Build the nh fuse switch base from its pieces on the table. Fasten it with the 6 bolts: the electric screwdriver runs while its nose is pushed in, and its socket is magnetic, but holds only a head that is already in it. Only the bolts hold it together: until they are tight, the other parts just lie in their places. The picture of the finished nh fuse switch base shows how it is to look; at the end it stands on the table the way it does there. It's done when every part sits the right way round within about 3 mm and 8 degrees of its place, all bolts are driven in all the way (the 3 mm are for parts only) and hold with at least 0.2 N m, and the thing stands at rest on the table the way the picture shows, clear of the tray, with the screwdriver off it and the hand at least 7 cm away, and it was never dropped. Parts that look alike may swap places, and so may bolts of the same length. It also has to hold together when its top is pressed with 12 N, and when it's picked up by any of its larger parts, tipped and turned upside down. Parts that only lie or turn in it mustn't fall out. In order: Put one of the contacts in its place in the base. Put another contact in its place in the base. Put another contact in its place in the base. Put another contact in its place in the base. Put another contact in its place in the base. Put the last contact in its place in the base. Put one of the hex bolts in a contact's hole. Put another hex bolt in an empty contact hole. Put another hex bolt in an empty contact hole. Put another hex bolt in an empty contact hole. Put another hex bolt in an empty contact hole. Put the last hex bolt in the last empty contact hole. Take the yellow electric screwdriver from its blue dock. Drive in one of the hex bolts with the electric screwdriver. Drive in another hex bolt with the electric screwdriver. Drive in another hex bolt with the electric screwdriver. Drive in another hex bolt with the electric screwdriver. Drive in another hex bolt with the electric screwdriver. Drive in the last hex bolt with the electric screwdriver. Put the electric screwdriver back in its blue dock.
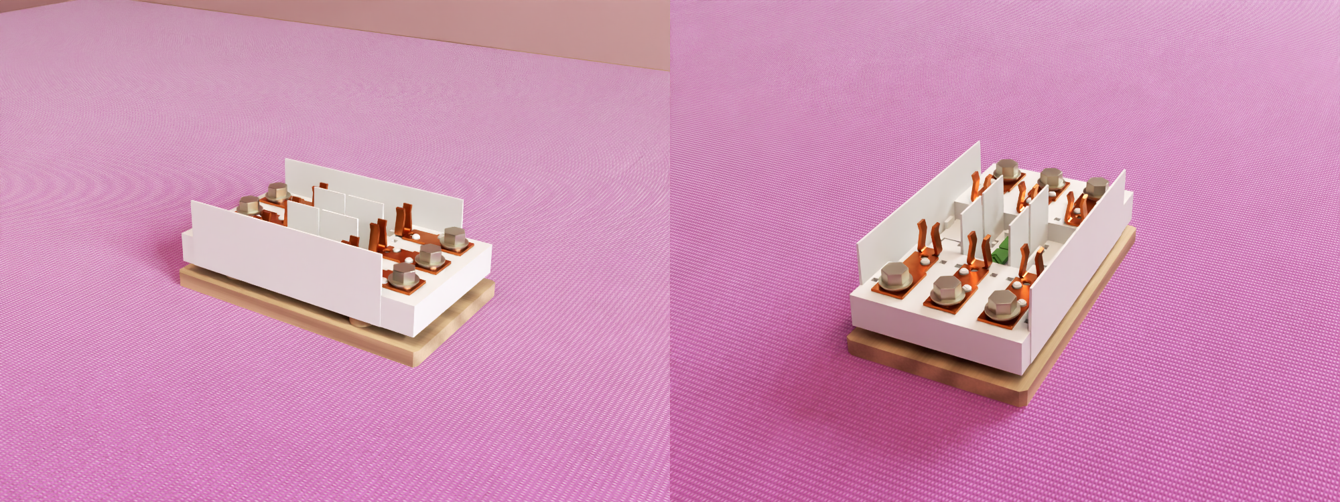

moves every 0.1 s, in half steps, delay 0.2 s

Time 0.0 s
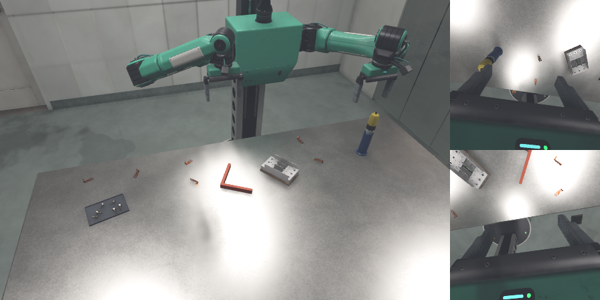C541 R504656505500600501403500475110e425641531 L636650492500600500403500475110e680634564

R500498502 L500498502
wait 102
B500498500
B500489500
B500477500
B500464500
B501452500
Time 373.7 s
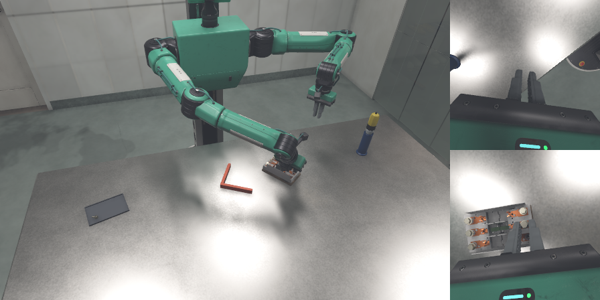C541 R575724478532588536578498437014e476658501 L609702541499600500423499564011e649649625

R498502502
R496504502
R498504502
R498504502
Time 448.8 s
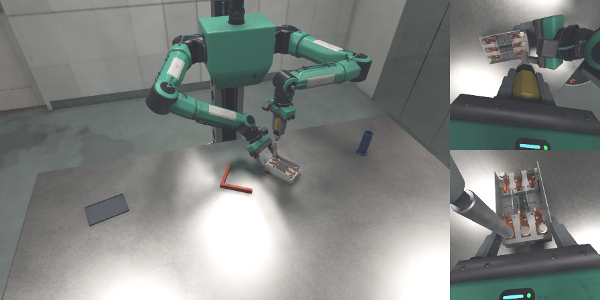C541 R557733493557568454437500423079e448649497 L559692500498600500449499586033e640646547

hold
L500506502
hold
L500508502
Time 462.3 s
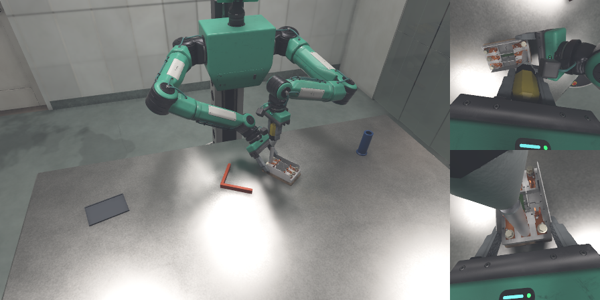C541 R557733493557568454437500423079e448650497 L555695495500600500448500586033e629669542

L500486502e506472498
L500478502e506470498
L500470502e504466496
L498472500e502466496
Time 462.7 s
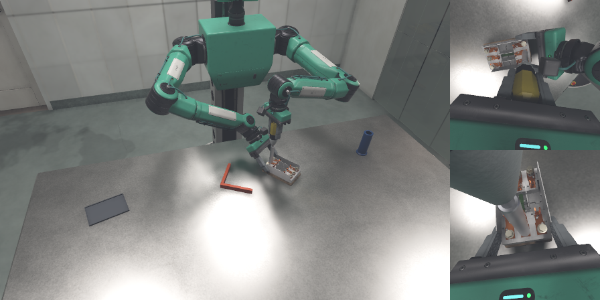C541 R557733493557568454437500423079e448650497 L555693495500600500449500586033e630666543

L496476496e498468494
L487480485e491462491
L479488477e483460487
L481498477e485464489
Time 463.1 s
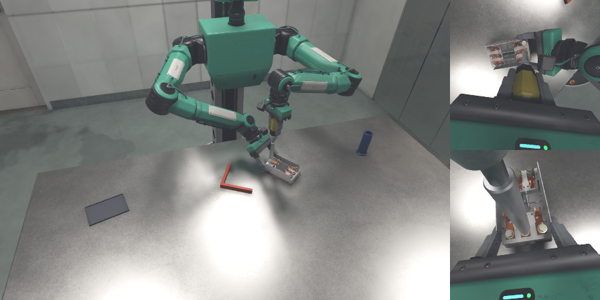C541 R557733493557568454437500423079e448650497 L554688495500600500449500586033e631659542

L489510487e492484495
hold
hold
L500500502
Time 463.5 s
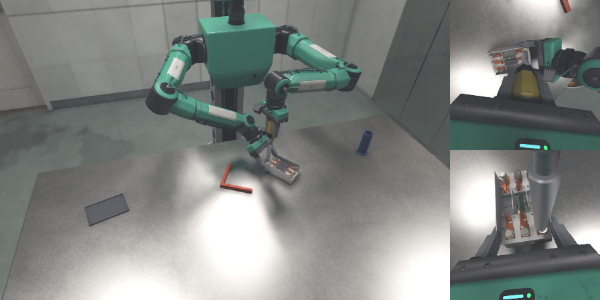C541 R557733493557568454437500423079e448649497 L551689491499600500449500586033e628652540

hold
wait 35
L500498500
L502502500500500502500
L502508500
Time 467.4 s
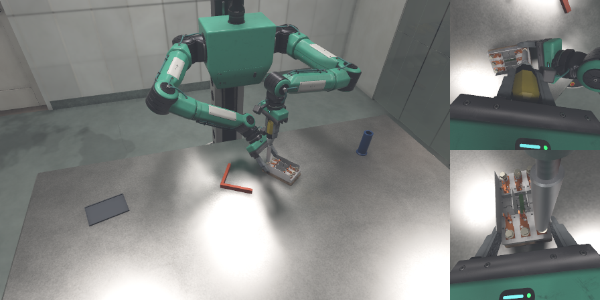C541 R557733493557568454437500423079e448649497 L551689491500600500449500586033e628652540

L502510500
L500510500
L500510502
L500510502
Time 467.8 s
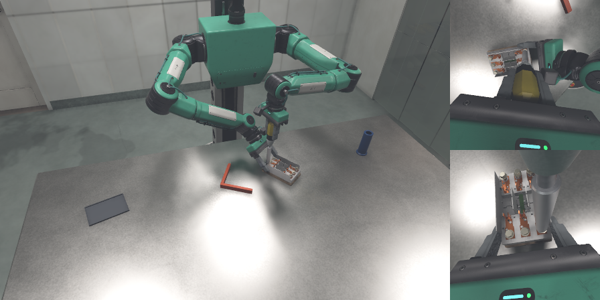C541 R557733493557568454437500423079e448649497 L551691490499600500449500586033e628653540

L502510502
hold
L502506502
L502508502
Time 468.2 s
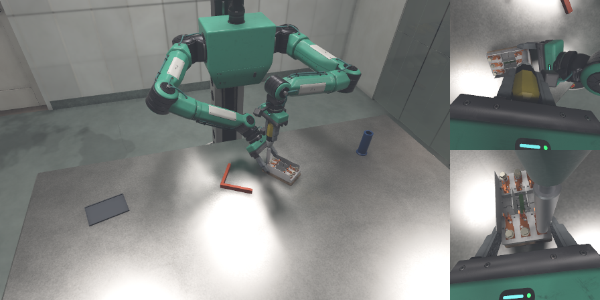C541 R557733493557568454437500423079e448649497 L551692490498600499449500586033e628654540

hold
L500506500
L500508500
hold
L500506502
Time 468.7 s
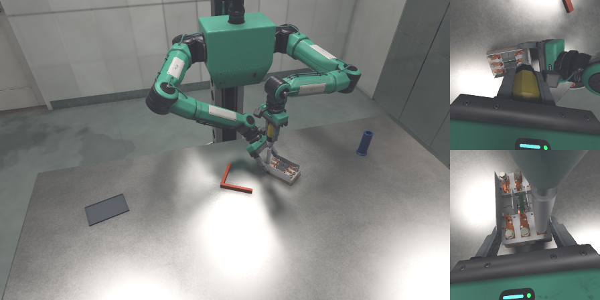C541 R557733493557568454437500423079e448649497 L551693490499600500449500586033e628654540

L500508502
hold
L500508500
hold
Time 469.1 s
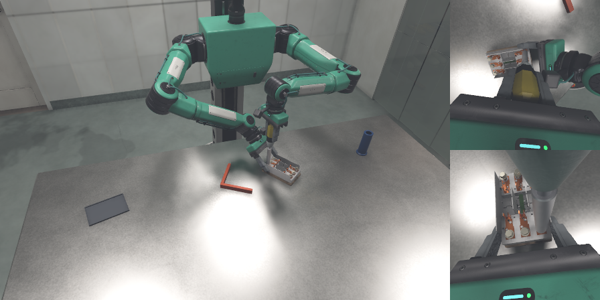C541 R557733493557568454437500423079e448649497 L551693491499600500449500586033e628655540

L500508502
L500508502
hold
L500508500
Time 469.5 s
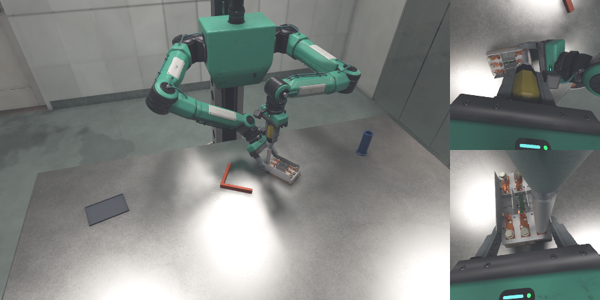C541 R557733493557568454437500423079e448649497 L551694490499600500449500586033e628655540

hold
hold
L500508502
hold
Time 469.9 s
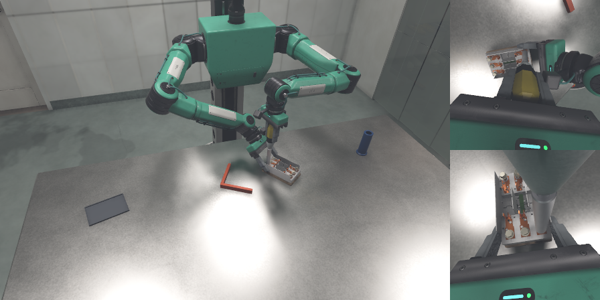C541 R557733493557568454437500423079e448649497 L551694490499600500449500586033e628655540

L500508502
L500508500
hold
hold
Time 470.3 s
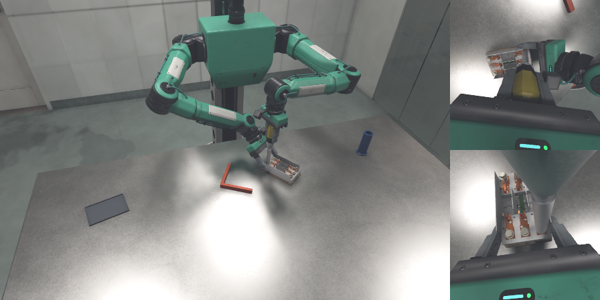C541 R557733493557568454437500423079e448649497 L551694491499600500449500586033e628655540

L500508502
hold
L500508502
L500508500
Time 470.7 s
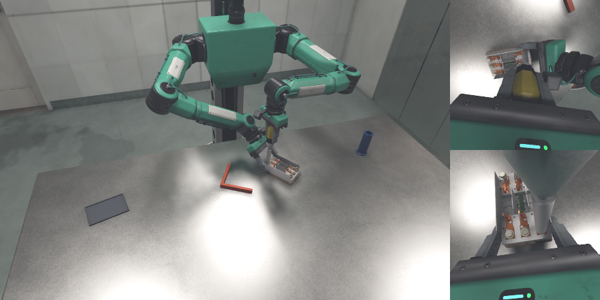C541 R557733493557568454437500423079e448649497 L551695490499600500449500586033e628655540

hold
hold
hold
L500508502
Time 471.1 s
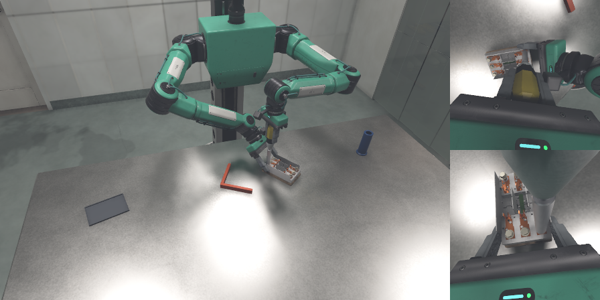C541 R557733493557568454437500423079e448649497 L551695490499600500449500586033e628655540

hold
hold
hold
hold
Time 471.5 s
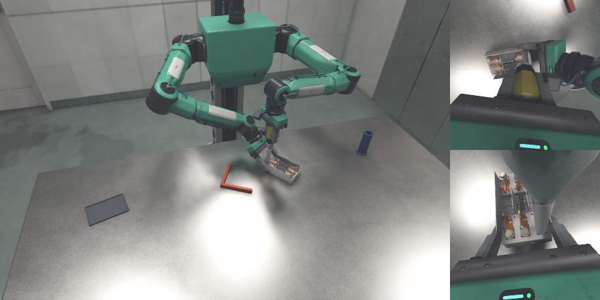C541 R557733493557568454437500423079e448649497 L551695490499600500448500585033e628656540

hold
Le460628503
L500504500
L502504500e486552503
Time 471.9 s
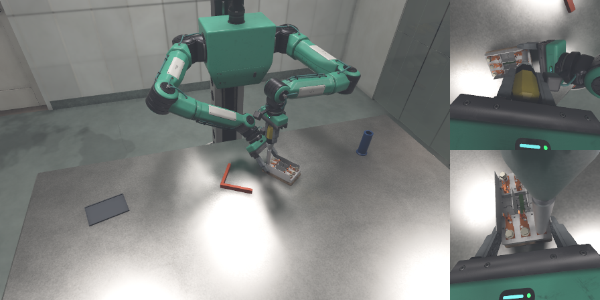C541 R557733493557568454437500423079e448649497 L551695490499600500449500586033e628656540

L502494500e508486501
L500486502e508476499
L500480502e506472496
L500472502e504466496
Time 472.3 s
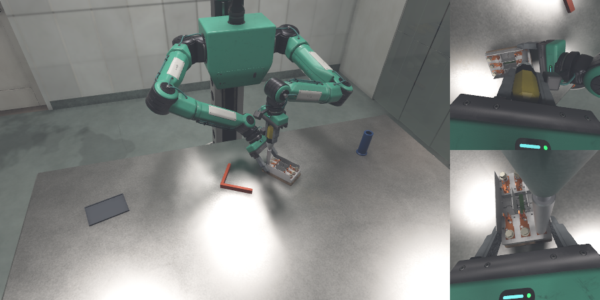C541 R557733493557568454437500423079e448649497 L551694490499600500449499586033e624668540

L500470500e504466496
L500472500e504466496
L506476496e506466498
L517476489e514456501
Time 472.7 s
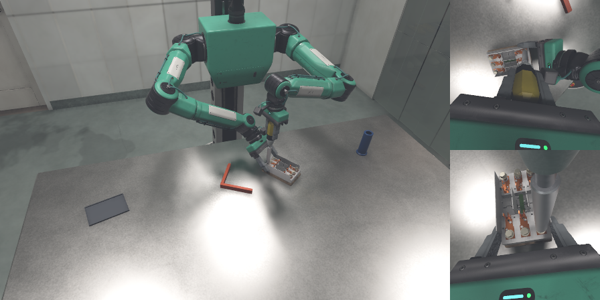C541 R557733493557568454437500423079e448649497 L551690490499600500449500586033e625662540

L529482478e520450505
L544490467e523450510
L553492455
L559500454
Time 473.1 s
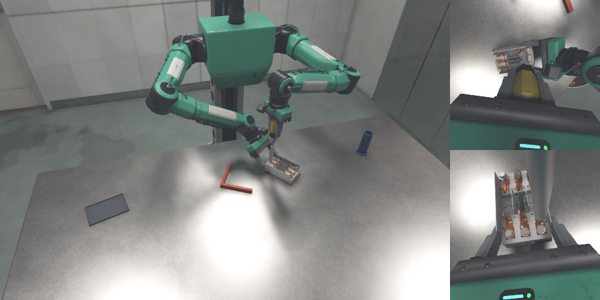C541 R557733493557568454437500423079e448649497 L554686488499600500449500586033e628654540

L557502456e512494505
L557500456
L546504465
L527510480
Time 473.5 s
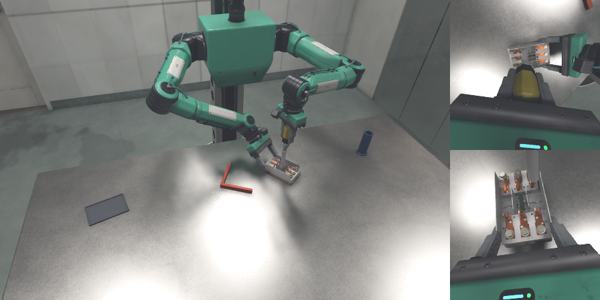C541 R557733493557568454437500423079e448649497 L567686477499600500449499586033e632649542

L510516493
hold
L500500502
hold
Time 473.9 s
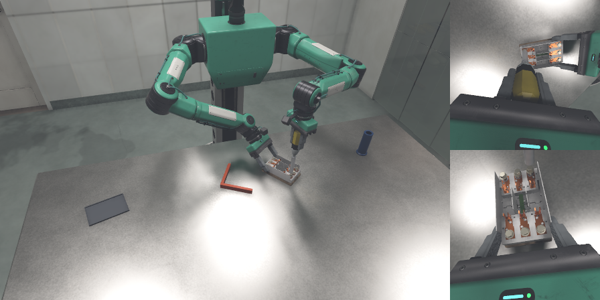C541 R557733493557568454437500423079e448649497 L572689473499600500449499586033e633650543

hold
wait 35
L500502500500500498500
L500506500
L498510500
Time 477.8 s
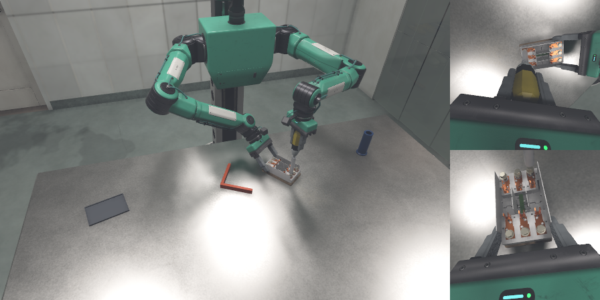C541 R557733493557568454437500423079e448649497 L572689473499600500449500586033e633650543

L498510502
L500510502
L500508502
L500510500
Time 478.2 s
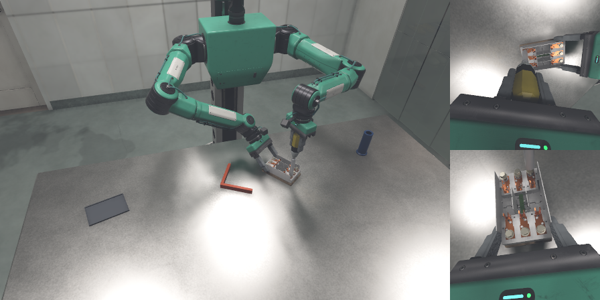C541 R557733493557568454437500423079e448649497 L572691473500600500449500586033e633651543

hold
L500504500
L500504502
L500506502
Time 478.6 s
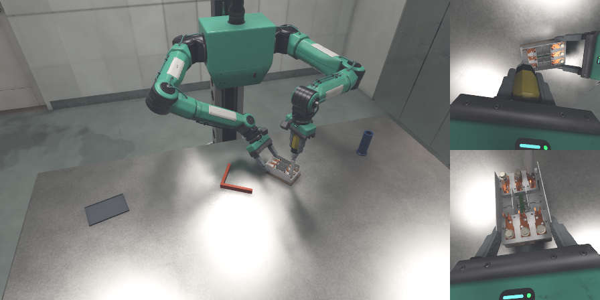C541 R557733493557568454437500423079e448649497 L572693473500600500449500586033e633652543

L500508500
hold
L500508500
hold
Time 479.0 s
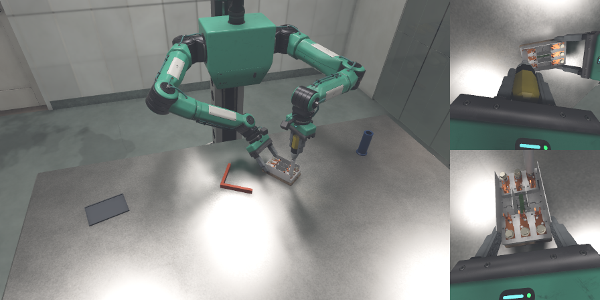C541 R557733493557568454437500423079e448649497 L572693473500600500449500586033e633652543

L500508502
hold
L500508500
L500508500
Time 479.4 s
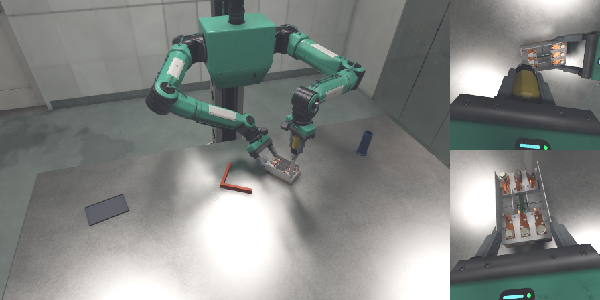C541 R557733493557568454437500423079e448649497 L572693473500600500449500586033e633652543

hold
L500508502
hold
L500510500
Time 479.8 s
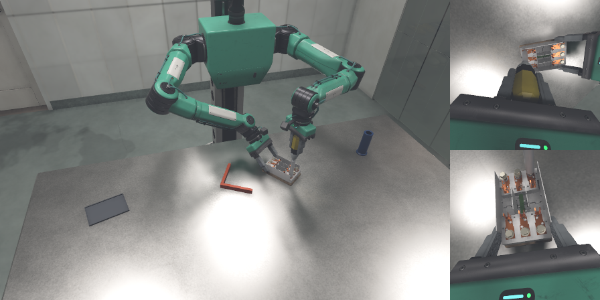C541 R557733493557568454437500423079e448649497 L572694473500600500449500586033e633653543

hold
hold
hold
L500508502
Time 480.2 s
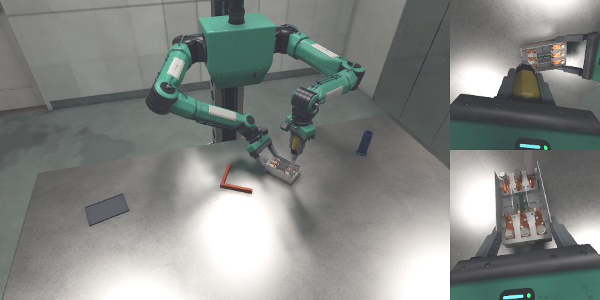C541 R557733493557568454437500423079e448649497 L572694473500600500449500586033e633653543

hold
L500508500
L500510500
hold
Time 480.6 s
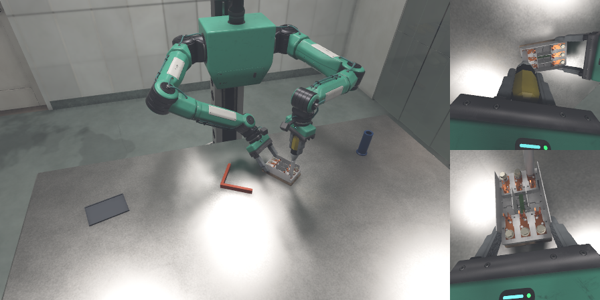C541 R557733493557568454437500423079e448649497 L572694473500600500449500586033e633653543

hold
hold
hold
L500508500
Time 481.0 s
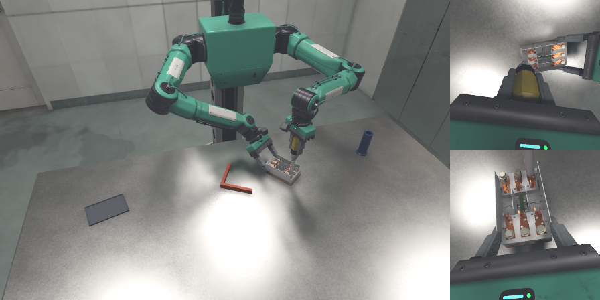C541 R557733493557568454437500423079e448649497 L572695473500600500449500586033e633653543

L500510500
hold
hold
L500506502
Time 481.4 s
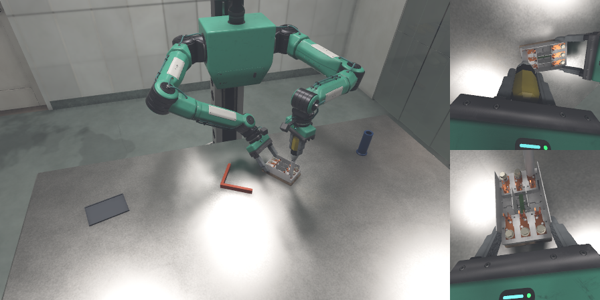C541 R557733493557568454437500423079e448649497 L572695473500600500449500586033e633653543

hold
hold
L500508502
hold
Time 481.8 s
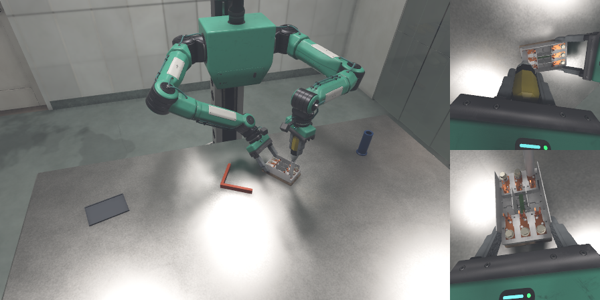C541 R557733493557568454437500423079e448649497 L572695473499600500448500585034e633653543

hold
Le448644497
L500506500
L502508500e472584502
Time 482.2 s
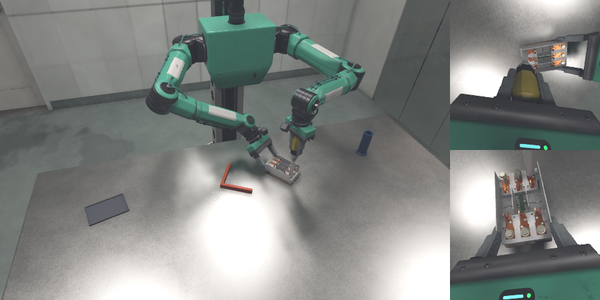C541 R557733493557568454437500423079e448650497 L572695473500600500449500586033e631660542

L504498500
L500488502e506480498
L500484500e506472498
L500478500e506470496
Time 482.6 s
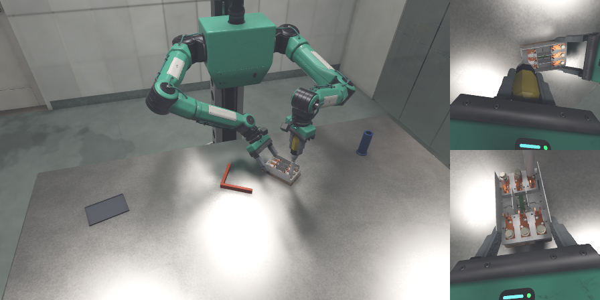C541 R557733493557568454437500423079e448650497 L572694473499600500448500586033e627670542

L500472502e506472496
L502472504e508472499
L505474508e512470503
L513480519e525472512
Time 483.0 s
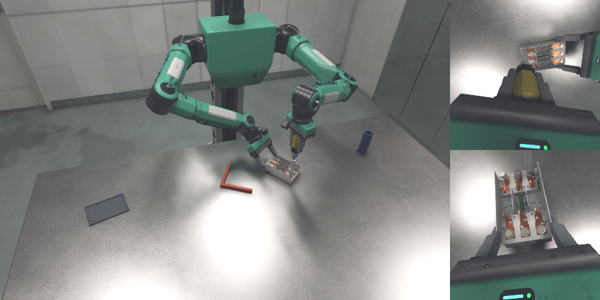C541 R557733493557568454437500423079e448649497 L572691473500600500449500586033e629664542

L520488525e535474518
L519500523e531482516
L511506515e519488511
L504506506
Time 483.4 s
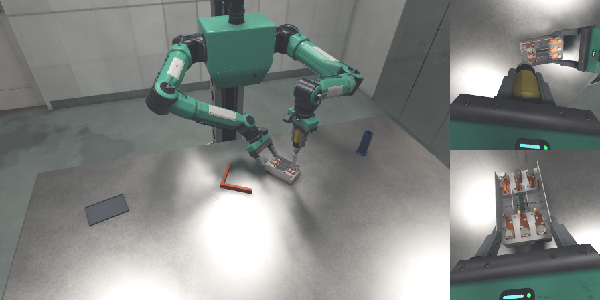C541 R557733493557568454437500423079e448649497 L575687476500600499449500586033e634658544

hold
hold
hold
hold
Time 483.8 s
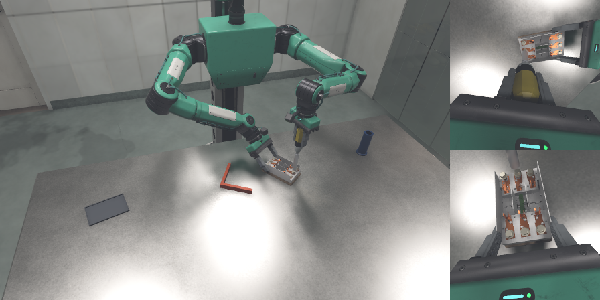C541 R557733493557568454437500423079e448649497 L576689478500600500449500586033e636657545

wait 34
L500500502500500502500
L502506502
L502510500
L500510500
L500510500
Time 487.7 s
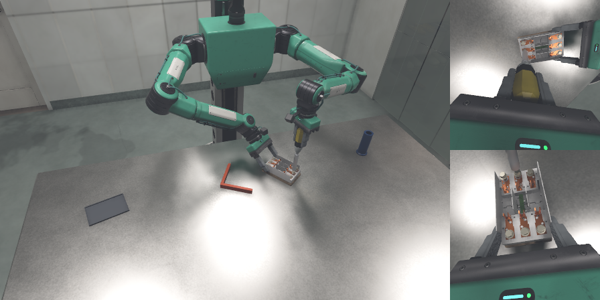C541 R557733493557568454437500423079e448649497 L576690478499600500449499586033e637658546

L500510502
L500510502
L500506502
hold
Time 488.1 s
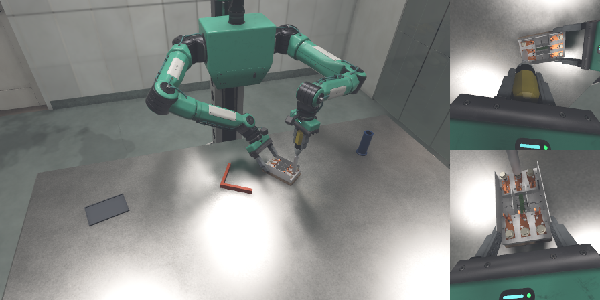C541 R557733493557568454437500423079e448649497 L576692478498600500449500586033e637659546

L500506502
L500508500
hold
L500508502
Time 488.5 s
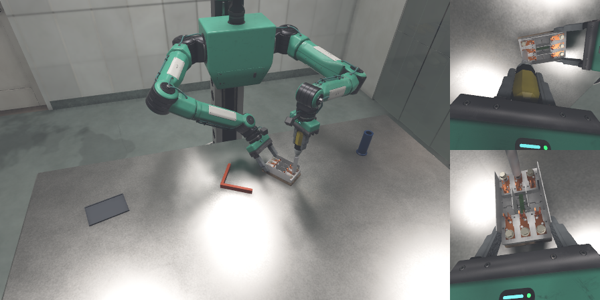C541 R557733493557568454437500423079e448649497 L576693478499600499449500586033e637659546

L500508502
L500508502
L500508500
L500510502
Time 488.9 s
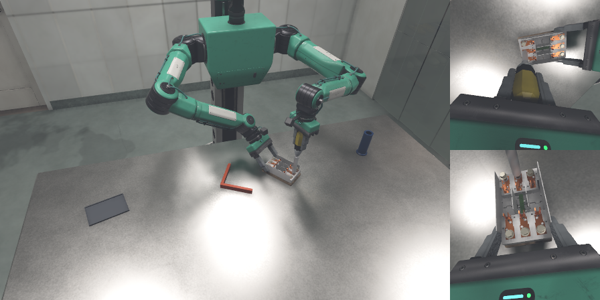C541 R557733493557568454437500423079e448649497 L576693478499600499449500586033e637659546

hold
hold
L500510500
hold
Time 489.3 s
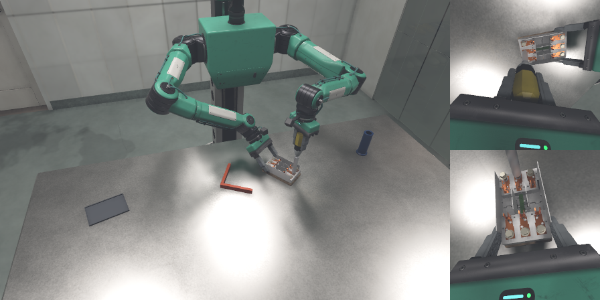C541 R557733493557568454437500423079e448650497 L576694478499600499449500586033e637660546

hold
hold
L500510502
hold
